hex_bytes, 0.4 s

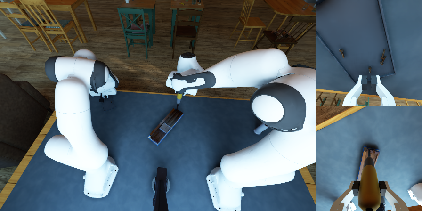R 146 677 596, 0 100 0, 90 0 -43, 34. L -441 875 728, 0 100 0, -99 0 -10, 6. Camera 904, 0 81 59, 100 0 0

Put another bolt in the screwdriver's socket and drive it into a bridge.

7FC7FE7C2800800800FFF8008008337F97FF7C1E5E
